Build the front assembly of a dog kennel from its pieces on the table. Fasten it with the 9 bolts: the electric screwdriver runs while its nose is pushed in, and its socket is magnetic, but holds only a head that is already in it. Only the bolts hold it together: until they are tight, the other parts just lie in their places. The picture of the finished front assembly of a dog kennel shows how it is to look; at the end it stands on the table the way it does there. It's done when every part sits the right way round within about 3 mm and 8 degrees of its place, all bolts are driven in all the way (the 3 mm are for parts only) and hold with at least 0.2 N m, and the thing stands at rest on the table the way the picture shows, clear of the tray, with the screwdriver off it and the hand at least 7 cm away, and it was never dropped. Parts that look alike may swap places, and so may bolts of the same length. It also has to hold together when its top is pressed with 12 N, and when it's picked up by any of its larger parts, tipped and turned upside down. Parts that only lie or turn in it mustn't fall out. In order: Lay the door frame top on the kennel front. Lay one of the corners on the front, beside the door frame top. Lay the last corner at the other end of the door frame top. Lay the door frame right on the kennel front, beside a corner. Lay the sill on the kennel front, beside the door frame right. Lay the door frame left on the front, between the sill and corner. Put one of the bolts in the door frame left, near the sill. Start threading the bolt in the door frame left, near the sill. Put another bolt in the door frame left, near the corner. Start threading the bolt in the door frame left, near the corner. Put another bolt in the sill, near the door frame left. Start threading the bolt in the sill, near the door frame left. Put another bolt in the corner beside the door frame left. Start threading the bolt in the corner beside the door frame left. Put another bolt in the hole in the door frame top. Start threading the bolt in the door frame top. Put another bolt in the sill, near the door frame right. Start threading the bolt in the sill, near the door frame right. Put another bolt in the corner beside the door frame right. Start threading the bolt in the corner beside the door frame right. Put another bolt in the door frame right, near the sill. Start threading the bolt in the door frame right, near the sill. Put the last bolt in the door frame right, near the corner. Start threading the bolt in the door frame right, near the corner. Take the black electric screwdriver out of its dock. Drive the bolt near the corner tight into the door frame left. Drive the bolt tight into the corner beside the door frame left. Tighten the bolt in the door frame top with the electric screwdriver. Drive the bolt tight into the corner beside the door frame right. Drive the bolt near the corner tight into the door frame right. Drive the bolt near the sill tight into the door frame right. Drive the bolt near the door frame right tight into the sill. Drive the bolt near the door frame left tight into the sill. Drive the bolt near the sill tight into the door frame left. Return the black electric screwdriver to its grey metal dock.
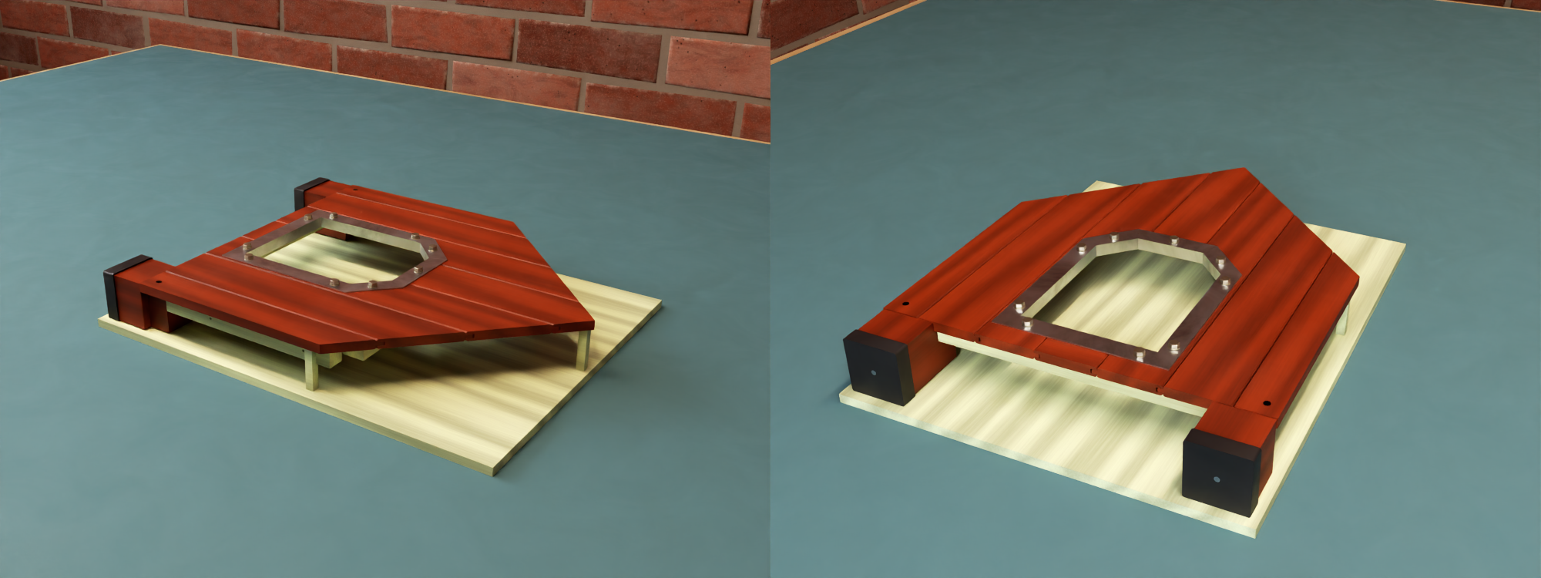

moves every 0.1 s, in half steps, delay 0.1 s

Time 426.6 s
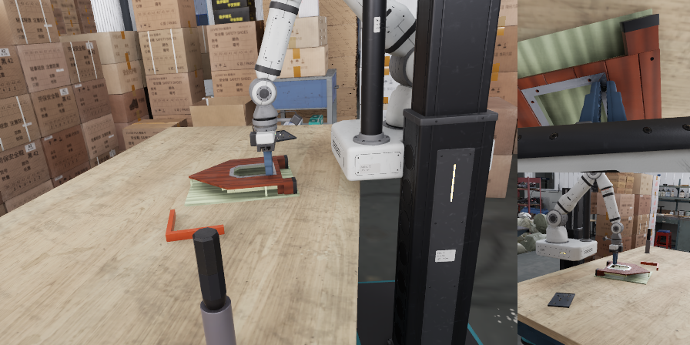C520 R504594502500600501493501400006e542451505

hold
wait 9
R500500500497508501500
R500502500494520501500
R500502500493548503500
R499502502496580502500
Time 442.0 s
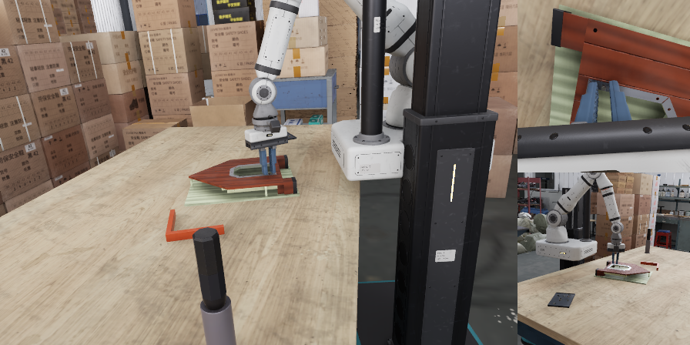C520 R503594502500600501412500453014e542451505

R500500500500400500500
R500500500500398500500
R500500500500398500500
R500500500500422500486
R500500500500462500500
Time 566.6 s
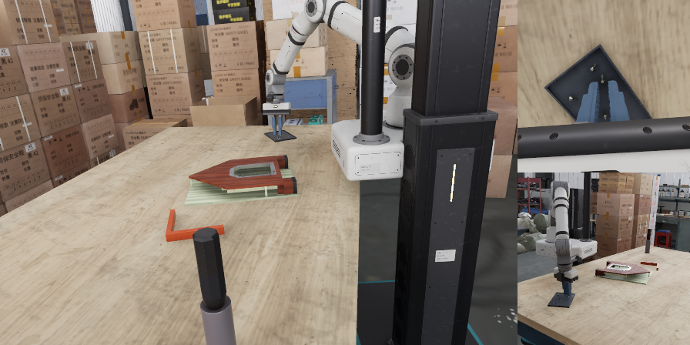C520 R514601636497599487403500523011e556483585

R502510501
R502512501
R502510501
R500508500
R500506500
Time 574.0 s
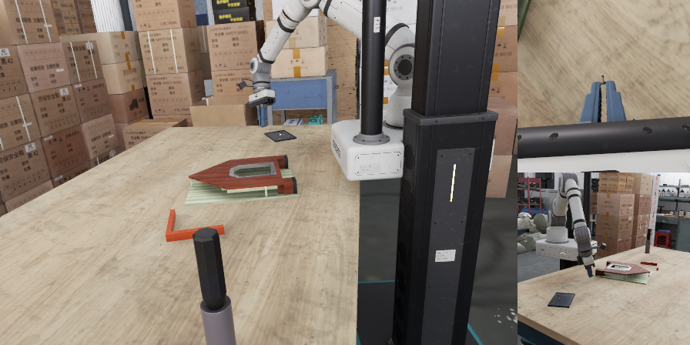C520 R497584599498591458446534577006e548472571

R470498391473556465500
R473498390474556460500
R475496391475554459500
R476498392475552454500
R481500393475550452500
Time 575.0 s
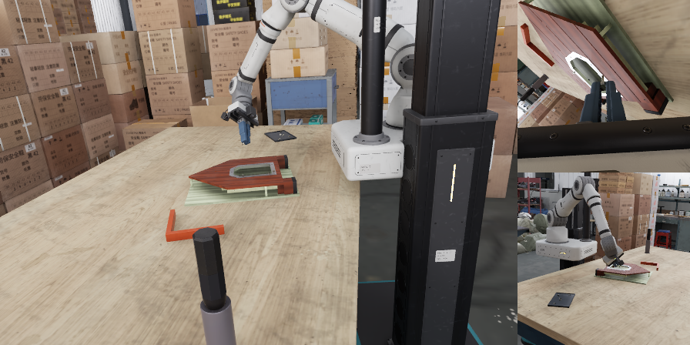C520 R486582545506564424560559554006e535475556

R495500405481538439500
R498504407484534438500
R499510415486528442500
R500514432488522451500
R500518450490518462500
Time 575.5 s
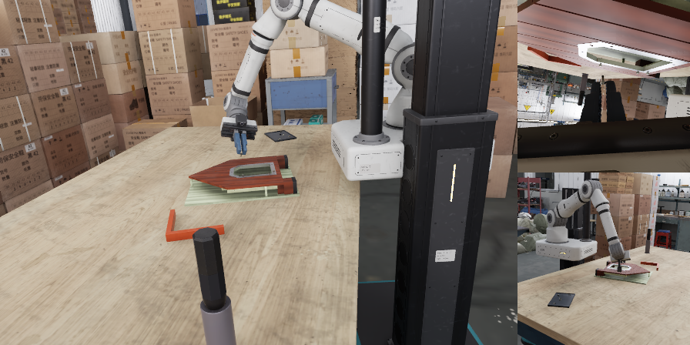C520 R484583520510547412595521522006e527480548

R500522468495512475500
R501518481497506486500
hold
R501502498
hold
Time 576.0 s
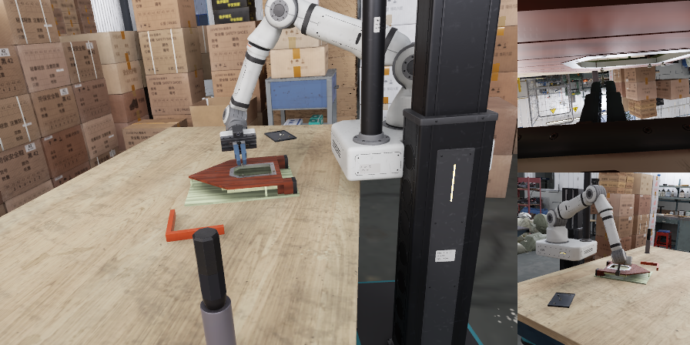C520 R484587511511540409599501512006e523485546

hold
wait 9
R494502494
R490504486
R484506474
R480506469
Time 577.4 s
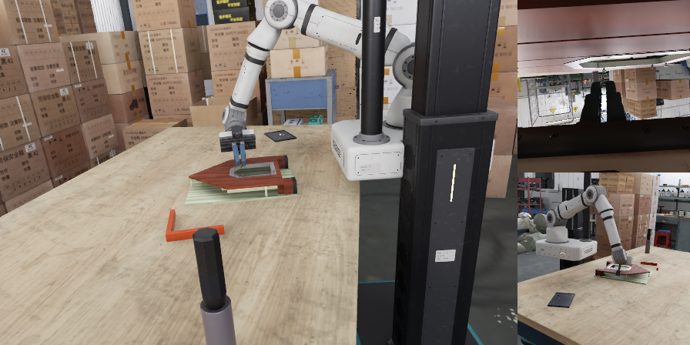C520 R483588510511540409599501512006e522486545

R481506470
R485508475
R491508484
R497506491
hold
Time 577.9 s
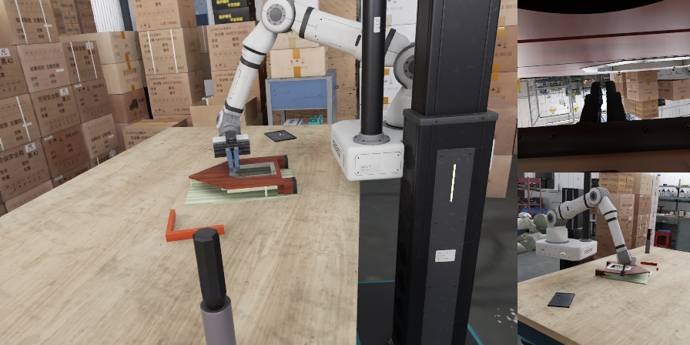C520 R479590503511540409599501512006e520488541

hold
R500500500
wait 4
R500502500
R500504500
R500504500
R500504500
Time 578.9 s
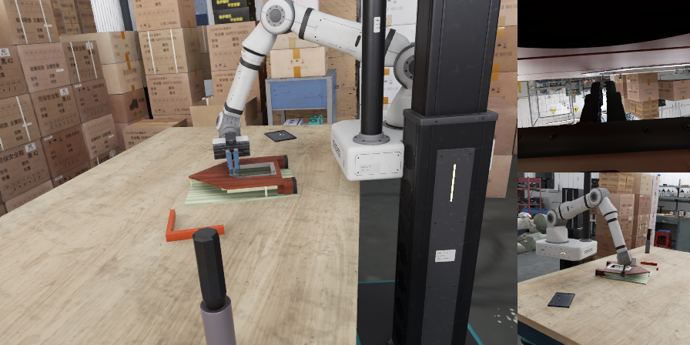C520 R479591503511540409599501512006e519489540

R500504500
R498504499
hold
hold
R500500500
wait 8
R500502500
R501502498
hold
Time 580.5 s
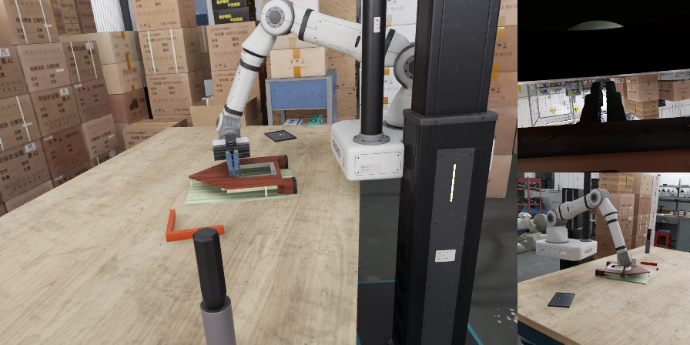C520 R479592503511540409599501512006e519490540

hold
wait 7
R502502501
hold
R503502502
hold
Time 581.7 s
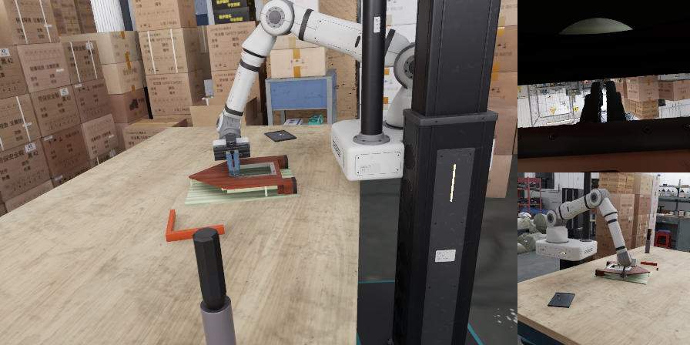C520 R479592503511540409599501512006e519490540

hold
R502502501
hold
hold
hold
hold
hold
hold
hold
hold
R500502500
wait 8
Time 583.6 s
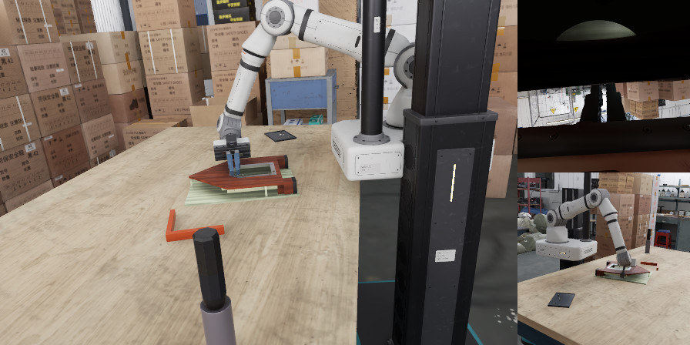C520 R479592503511539409599501512006e519490541

hold
R500500500500500500505
hold
hold
hold
hold
hold
hold
R500500500
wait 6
R500494500502500501500
R502488501502498504503
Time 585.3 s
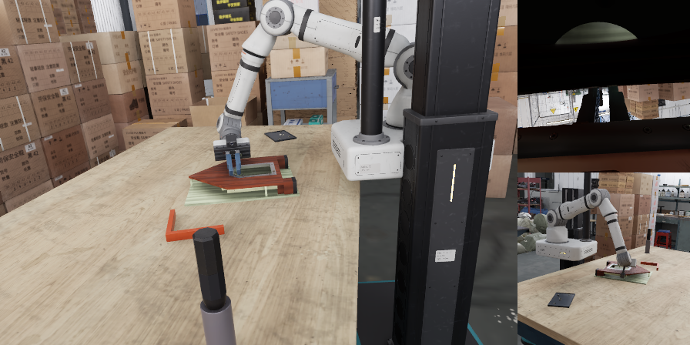C520 R479592503511540409599501512011e519490541

R507484497504488515500
R512486493505478528500
R517488492508468542500
R521492495510460550500
R519494496509454554500
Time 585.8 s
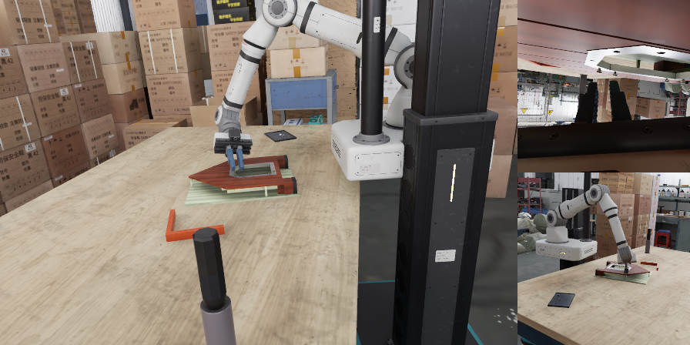C520 R483588502517550415590527534014e522482537

R519498496507450553500
R516498498507448553500
R514498500506446552500
R513500502505446549500
R512500503504444548500
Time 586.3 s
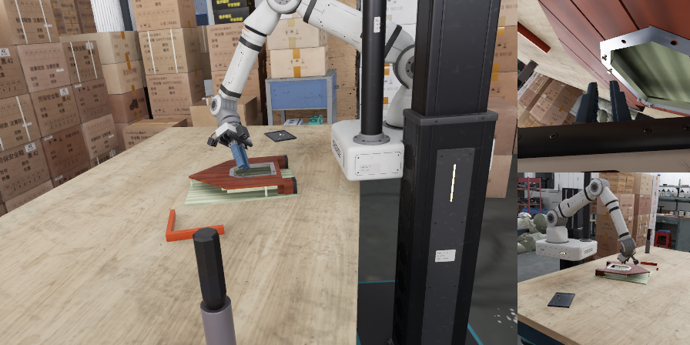C520 R487588502527565429542558570014e524474530

R512502503502442547500
R511502505501440544500
R508502506500440543500
R506502506500440543500
R506502506499438540500
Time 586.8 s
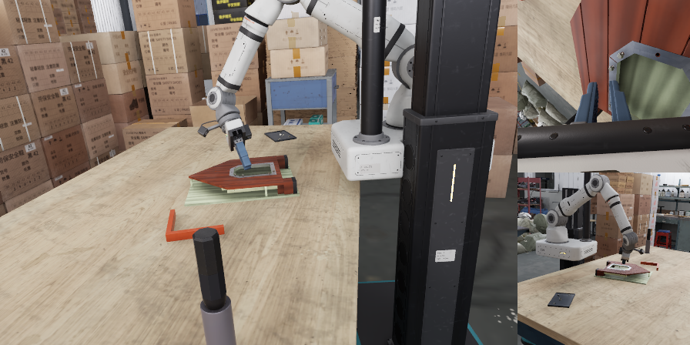C520 R489589503530578446475562575014e527469525

R503502507500436539500
R500500507500436536500
R498500506498434535500
R497500508499434533500
R496500507499434533500
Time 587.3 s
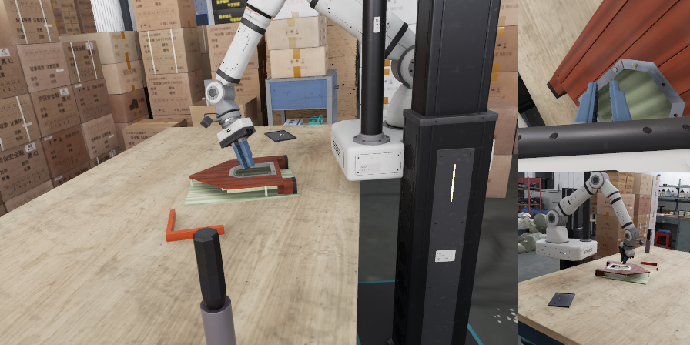C520 R489589504530587461424546546014e529465521

R494500506499432531500
R494502506498432528500
R491502506498432528500
R491502503499430526500
R489502502500430524500
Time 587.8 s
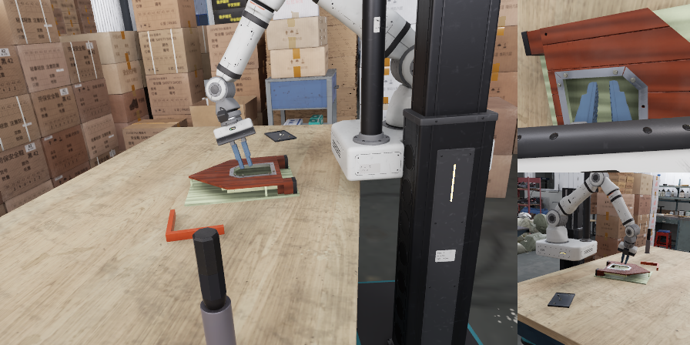C520 R487589506523595479404520483014e532461515

R487502501500430524500
R484500502500430524500
R483500500502430523500
R483502496504428519500
R483502496502428518500
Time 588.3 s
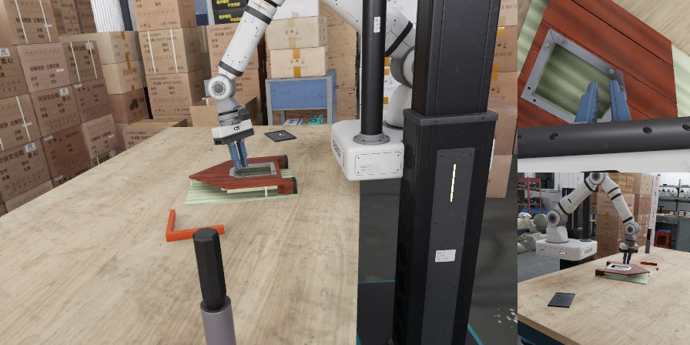C520 R483590506513599492432503427014e534459511

R482500495503430517500
R482502495506432516500
R484506492505440513500
R488508492502452511500
R493510496503470507500
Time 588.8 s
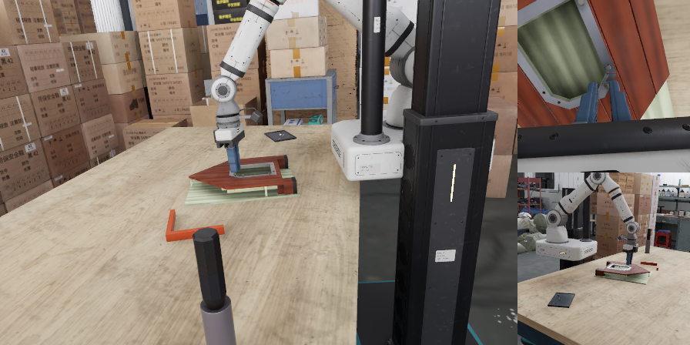C520 R479591504502600499483500401014e534459507

R498510499502486504500
hold
hold
R500500500
hold
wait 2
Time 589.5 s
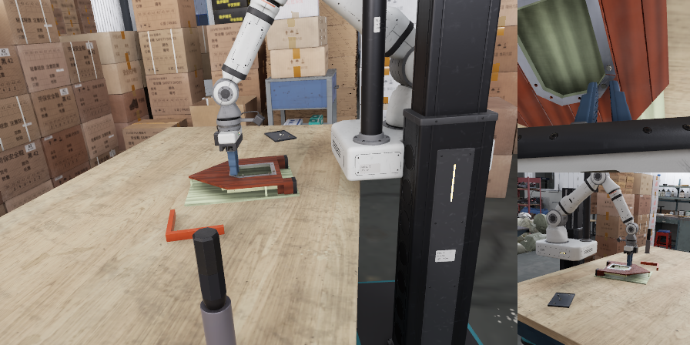C520 R479593504500600500489500401014e534459507

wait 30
R502502501
R502504501
R500506500
hold
R500502500
hold
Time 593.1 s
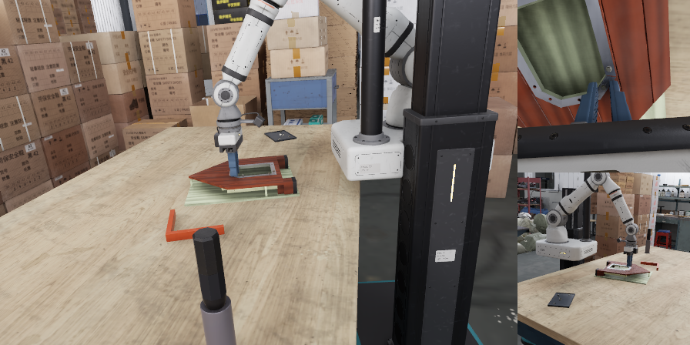C520 R479594504500600500489500401014e533460507

hold
R500500500
hold
hold
R500500500
hold
hold
R500500500500498500486
hold
R500500500500500500500
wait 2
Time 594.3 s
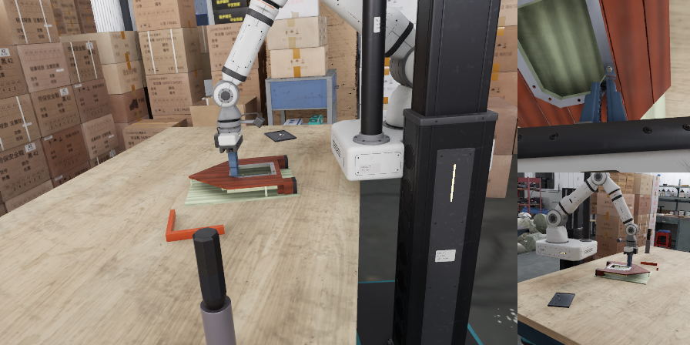C520 R479594504500600500489500401006e533460507

hold
hold
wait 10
R498502499506500499500
R498502499510512500500
R498502499507552500500
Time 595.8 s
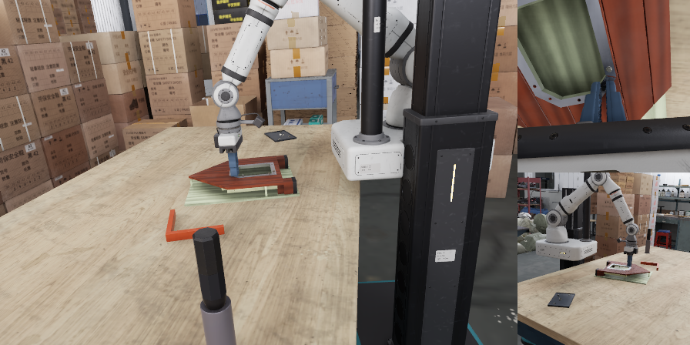C520 R479594504501600504486505401006e533460505

R498502499502588501500
R500502500500604500500
R500502500500606500500
R500502500502606501500
R500502500502606501500
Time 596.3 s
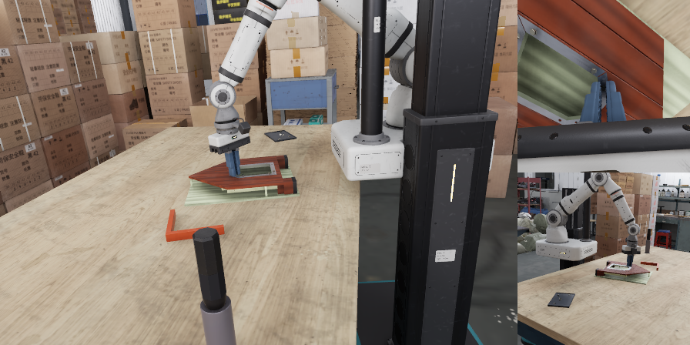C520 R479594504504600504420506440006e532461506

R500502500500608500500
R500502500499608502500
R501502498499606502500
R501502498500606500500
R501502498500606500500
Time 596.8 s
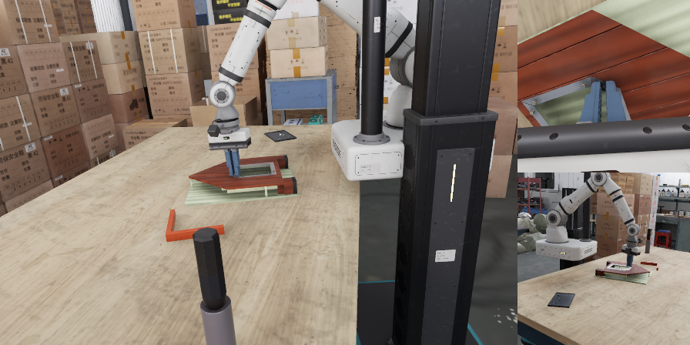C520 R479594504505600499409505541006e532461508

R501502498500606500500
R501504498500606500500
R501504498500608500500
R501502498500608500500
R501502498500606500500
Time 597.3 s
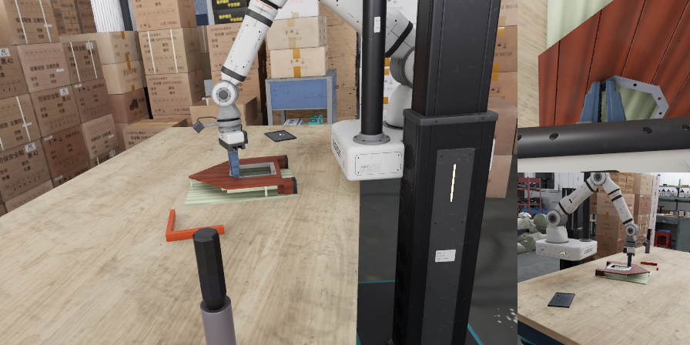C520 R479594504502600496483505598006e533460508

R501502498499606502500
R501502498499606502500
R501502498500606500500
R501502498498606499500
R501502498498606499500
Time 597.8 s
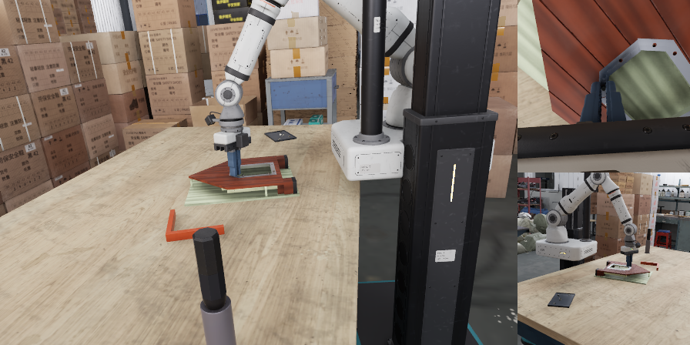C520 R479594504497600497564504576006e534459508

R501502498500606500500
R501504498500606500500
R500504500499606502500
R500504500499604502500
R500504500500604500500
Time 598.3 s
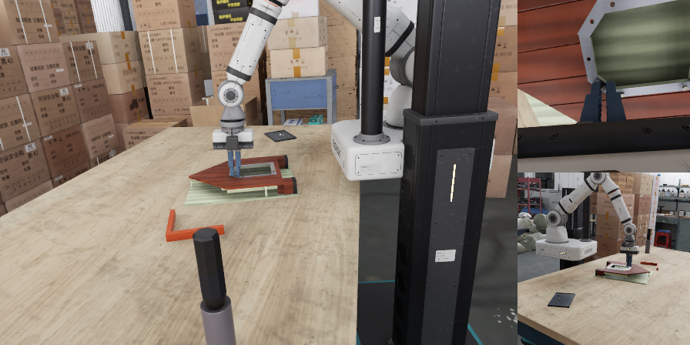C520 R479594504495600501598505481006e534459506

R500504500498606499500
R500504500498606499500
R500504500500606500500
R500502500502592501500
R500502500500554500500
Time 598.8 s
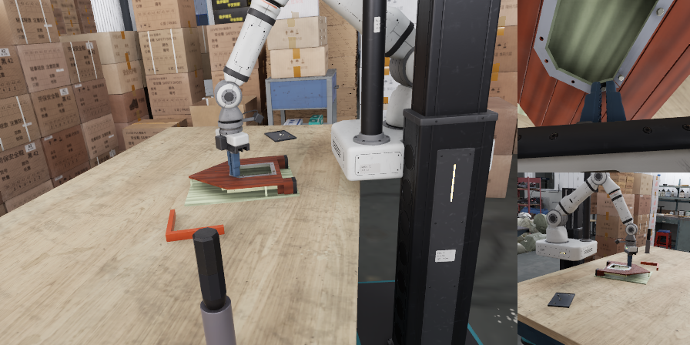C520 R479594503498600505542505410006e533460505

R502502501500518500500
hold
hold
hold
hold
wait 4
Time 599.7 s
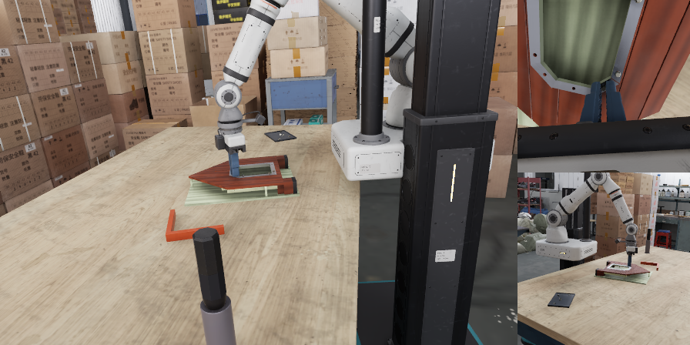C520 R479594503498600505535505406006e533460505

R500502500
R500500500500500500514
R500500500500500500508
hold
hold
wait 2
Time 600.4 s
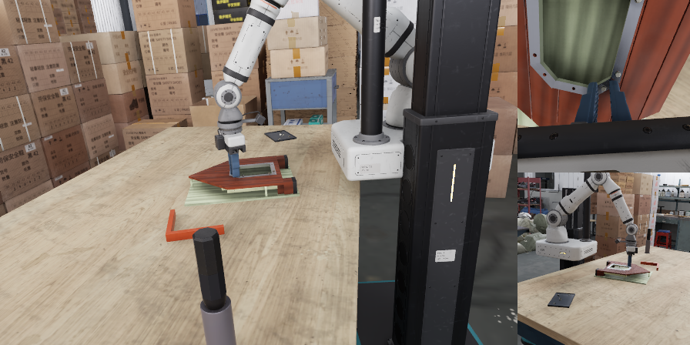C520 R479594503498600505535505406014e533460505

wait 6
R500498500500498500500
R500500500497480498500
R502500501492452494500
R502500501492426494500
R500500500495410497500
R501500498498402499500
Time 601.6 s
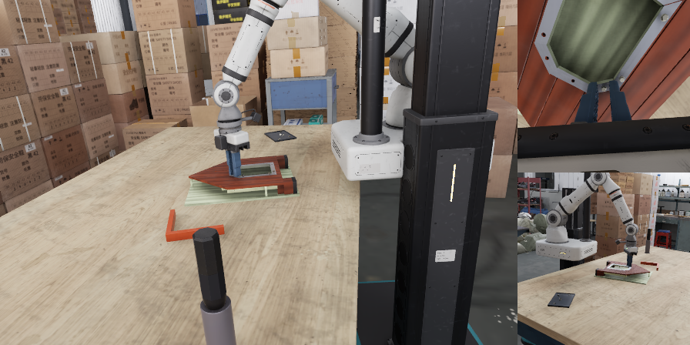C520 R479594504500600500575500434014e533460507

R500500500500400500500
R500498500500398500500
R500500500500398500500
R500500500500400500500
R500500500501400498500
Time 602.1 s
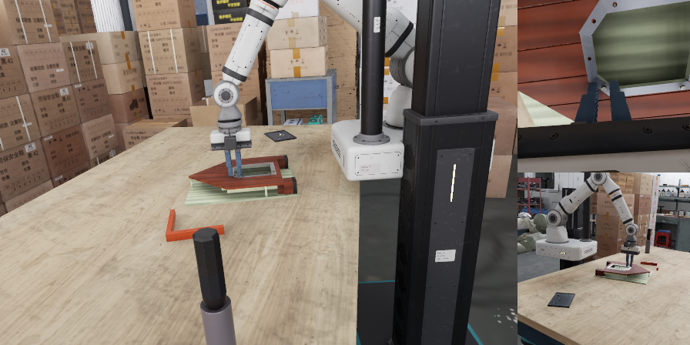C520 R479594504500600500598500520014e533460507

R500500500501400498500
R500500500498398499500
R502498501498398499500
R502498501500400500500
R500500500500400500500
